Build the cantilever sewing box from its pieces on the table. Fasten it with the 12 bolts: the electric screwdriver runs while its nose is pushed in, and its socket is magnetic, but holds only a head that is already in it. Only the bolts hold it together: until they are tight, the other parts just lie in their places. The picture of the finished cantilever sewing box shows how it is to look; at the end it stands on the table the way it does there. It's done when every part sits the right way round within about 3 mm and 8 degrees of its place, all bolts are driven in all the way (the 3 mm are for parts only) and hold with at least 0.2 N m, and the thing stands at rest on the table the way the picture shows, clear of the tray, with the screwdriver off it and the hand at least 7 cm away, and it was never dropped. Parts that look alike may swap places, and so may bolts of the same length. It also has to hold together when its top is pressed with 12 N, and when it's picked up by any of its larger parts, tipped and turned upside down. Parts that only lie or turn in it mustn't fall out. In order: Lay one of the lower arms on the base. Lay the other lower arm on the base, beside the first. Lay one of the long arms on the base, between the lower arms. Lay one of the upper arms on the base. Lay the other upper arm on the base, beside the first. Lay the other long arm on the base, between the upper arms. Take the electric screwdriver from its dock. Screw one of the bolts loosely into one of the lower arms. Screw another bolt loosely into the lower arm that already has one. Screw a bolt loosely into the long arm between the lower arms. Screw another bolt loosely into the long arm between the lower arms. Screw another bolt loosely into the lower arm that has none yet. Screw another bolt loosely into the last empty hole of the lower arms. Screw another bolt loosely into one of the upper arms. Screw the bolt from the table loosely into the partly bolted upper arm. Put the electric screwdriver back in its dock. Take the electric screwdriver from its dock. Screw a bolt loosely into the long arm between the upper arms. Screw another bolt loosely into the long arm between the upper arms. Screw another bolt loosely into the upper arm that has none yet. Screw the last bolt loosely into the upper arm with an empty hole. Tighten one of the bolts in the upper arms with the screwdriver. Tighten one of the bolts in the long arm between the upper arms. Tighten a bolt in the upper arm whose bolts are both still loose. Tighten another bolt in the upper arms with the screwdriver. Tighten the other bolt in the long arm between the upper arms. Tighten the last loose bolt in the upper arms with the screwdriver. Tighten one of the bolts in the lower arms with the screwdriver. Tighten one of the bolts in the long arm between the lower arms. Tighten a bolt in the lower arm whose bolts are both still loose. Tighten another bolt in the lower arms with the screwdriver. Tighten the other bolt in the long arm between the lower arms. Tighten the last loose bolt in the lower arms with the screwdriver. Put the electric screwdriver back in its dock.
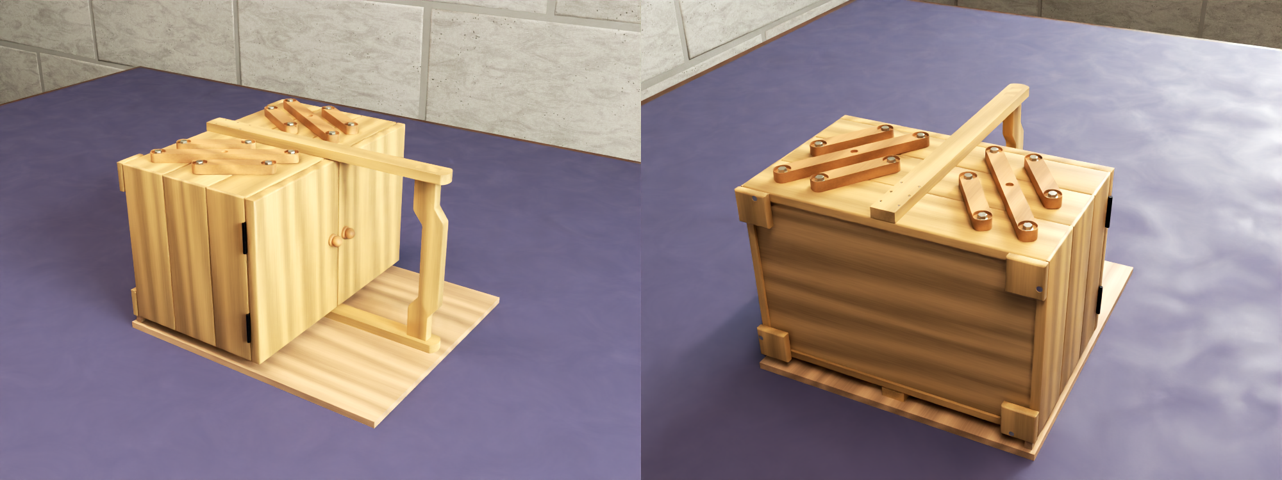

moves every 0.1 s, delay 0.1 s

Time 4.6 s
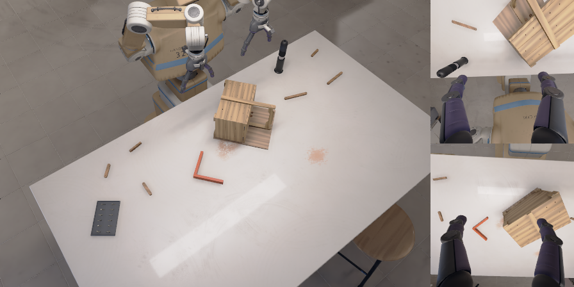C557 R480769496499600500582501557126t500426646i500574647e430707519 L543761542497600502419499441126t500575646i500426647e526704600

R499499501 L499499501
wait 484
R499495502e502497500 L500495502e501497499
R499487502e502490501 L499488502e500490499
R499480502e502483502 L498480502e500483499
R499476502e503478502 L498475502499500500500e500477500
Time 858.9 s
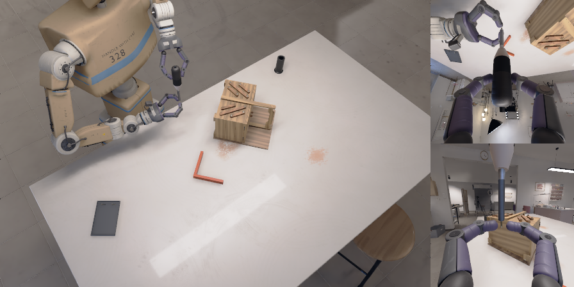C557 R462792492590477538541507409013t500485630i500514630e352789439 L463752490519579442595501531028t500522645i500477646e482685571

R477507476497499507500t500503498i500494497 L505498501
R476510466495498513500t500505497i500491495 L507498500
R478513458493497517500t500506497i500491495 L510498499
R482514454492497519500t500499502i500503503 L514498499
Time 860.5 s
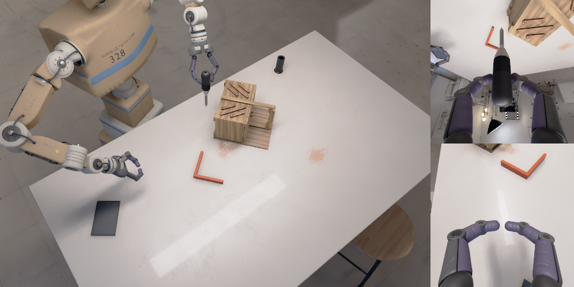C557 R419818421551579535540514409007t500488630i500512630e334742411 L494753483516579441596502528028t500522645i500477646e492695578

R461511472491498521500e513497496 L521499498500500499500
R460513470491497521500 L520499498500501499500
R462514471491497520500 L518499498e500501497
R462515473490498521500 L514501500499500500500
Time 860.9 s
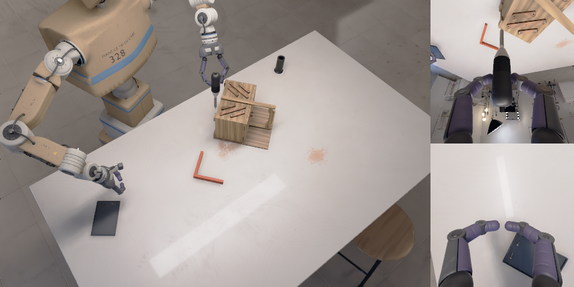C557 R403823409528592526538515409007t500488630i500512630e337740410 L502753482515579441596501527028t500522645i500477646e492697578

R463516473490498521500e523503496 L509504501
R472521480492498516500 L504506502
R482526487494498511500 L501506501
R490524495e516509500 L500503501
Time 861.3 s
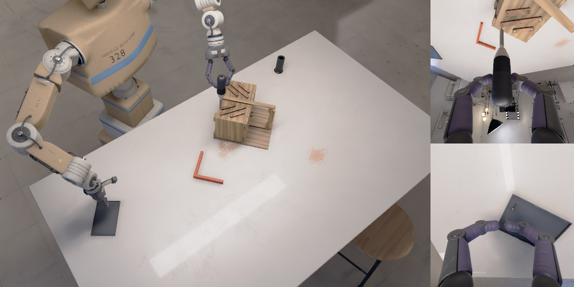C557 R386832397499599514535514407007t500488630i500512630e346743408 L507756481515579440596502527028t500522645i500477646e493699577

R496518499498499502500 L499502502
R499509501 L499501503
L499501503
L499501502
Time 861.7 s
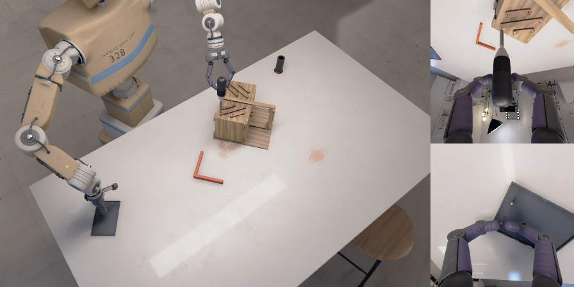C557 R384839395495599513536513408007t500488630i500512630e348744409 L507758481515579440596502527028t500522645i500477646e494699577

L499501502
L499500502
L499500502
hold
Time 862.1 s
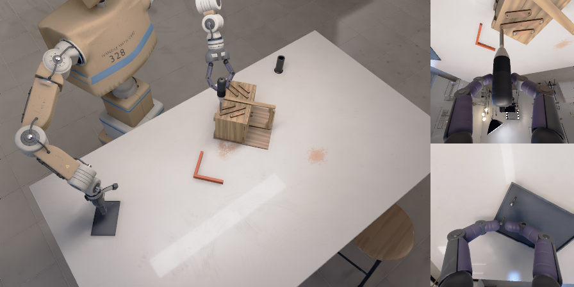C557 R384839395495599512536513408007t500488630i500512630e348744409 L507759481515579440596502527028t500522645i500477646e494700577

hold
hold
hold
hold
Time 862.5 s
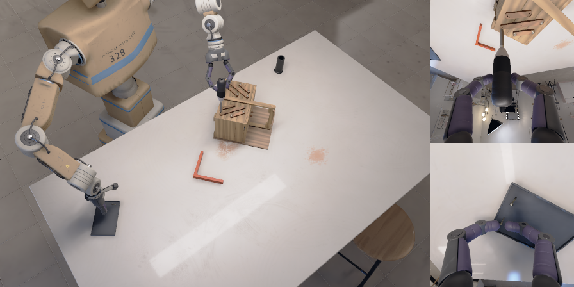C557 R384839395495599512536513408007t500488630i500512630e348744409 L506759481515579440596502527028t500522645i500477646e494700577

hold
hold
hold
hold
hold
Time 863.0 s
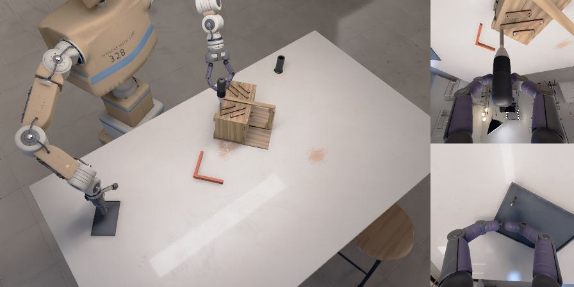C557 R384839396495599512536513408007t500488630i500512630e348744409 L506759481515579440596502527028t500522645i500477646e494700577

hold
hold
hold
hold
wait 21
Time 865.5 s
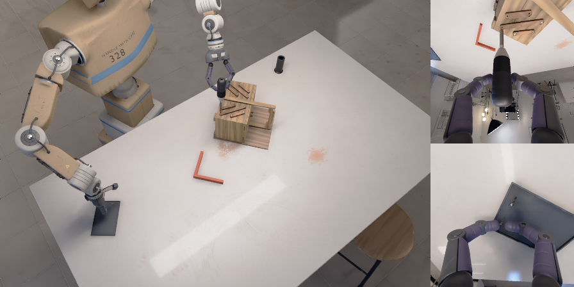C557 R384839396495599512536513408007t500488630i500512630e348744409 L506759481515579440596502527028t500522645i500477646e494700577

hold
L500499502
L501500502
L501500502
L500501502
L499501502
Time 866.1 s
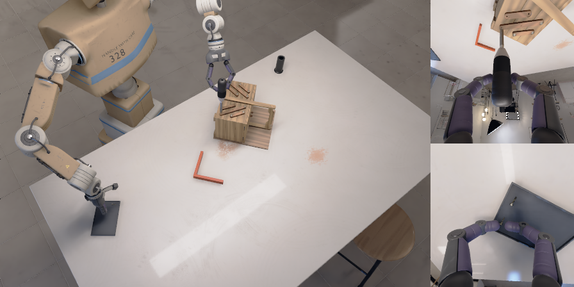C557 R384839395495599512536513408007t500488630i500512630e348744409 L507760481515579440596502527028t500522645i500477646e494700577

L499501502
L499500502
L499498502
hold
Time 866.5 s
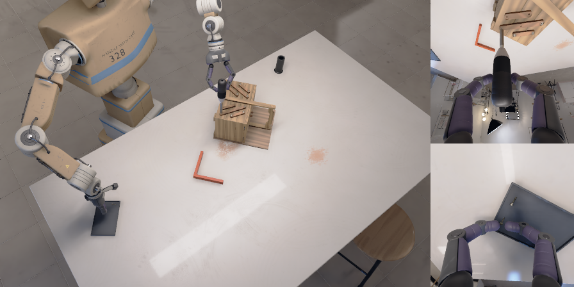C557 R384839396495599512536513408007t500488630i500512630e348744409 L507761481515579440596502527028t500522645i500477646e494701577

hold
hold
hold
hold
hold
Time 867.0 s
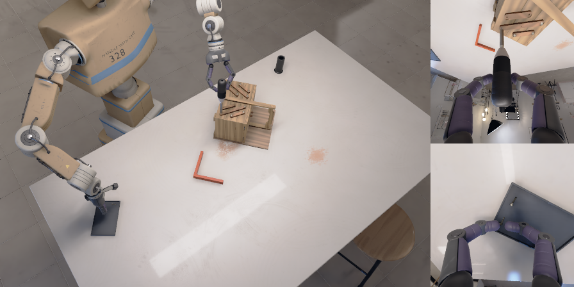C557 R384839396495599512536513408007t500488630i500512630e348744409 L507761481515579440596502527028t500522645i500477646e494701577

hold
hold
hold
hold
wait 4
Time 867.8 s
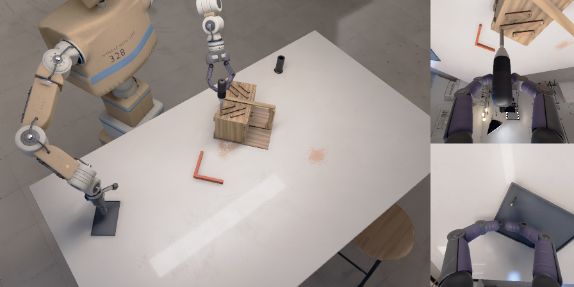C557 R384839396495599512536513408007t500488630i500512630e348744409 L507761481515579440596502527028t500522645i500477646e494701577

hold
hold
hold
hold
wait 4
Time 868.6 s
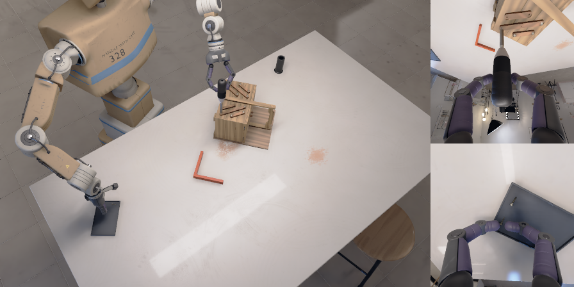C557 R384839396495599512536513408007t500488630i500512630e348744409 L507761481515579440596502527028t500522645i500477646e494701577

hold
hold
hold
hold
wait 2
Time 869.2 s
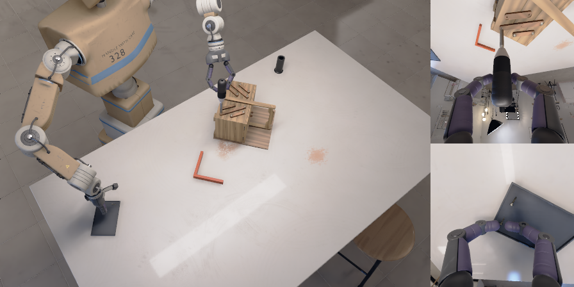C557 R384839396495599512536513408007t500488630i500512630e348744409 L507761481515579440596502527028t500522645i500477646e494701577

hold
L499497502
L499496502
hold
hold
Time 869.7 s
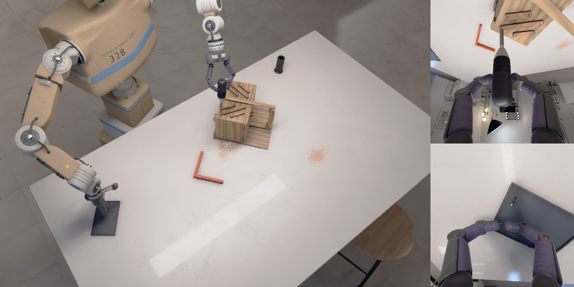C557 R384839395495599512536513408007t500488630i500512630e348744409 L507760481515579440596502527028t500522645i500477646e494701577

hold
L500498501
L500499501
L499500502
L499500502
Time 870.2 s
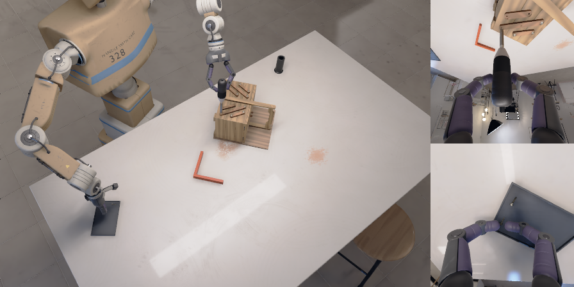C557 R384839395495599512536513408007t500488630i500512630e348744409 L507760480515579440596502527028t500522645i500477646e494701577

L499500502
L500500502
hold
hold
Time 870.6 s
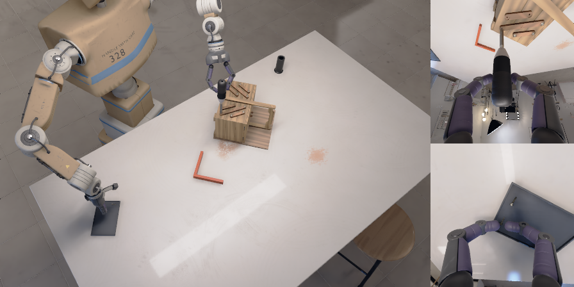C557 R384839396495599512536513408007t500488630i500512630e348744409 L507761481515579440596502527028t500522645i500477646e494701577

L499498503
L499499503
L499500502
L499501502
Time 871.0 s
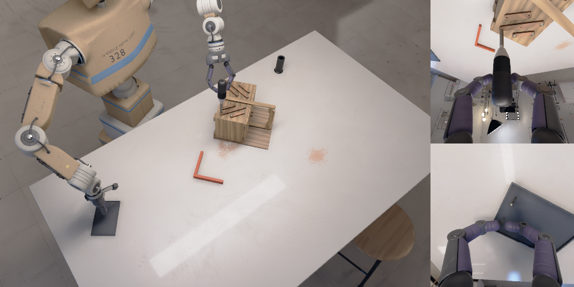C557 R384839396495599512536513408007t500488630i500512630e348744409 L507762481515579440596502527028t500522645i500477646e495701577

L499501502
L499500502
hold
hold
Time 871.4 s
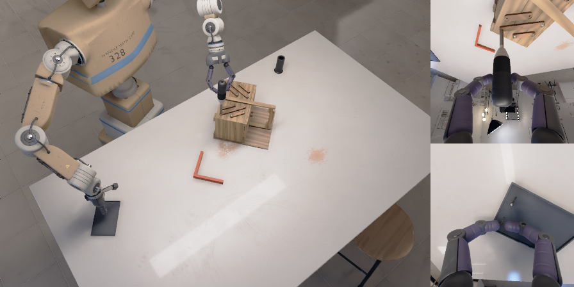C557 R384839396495599512536513408007t500488630i500512630e348744409 L507763481515579440596502527028t500522645i500477646e495702577

hold
hold
L499498502
hold
hold
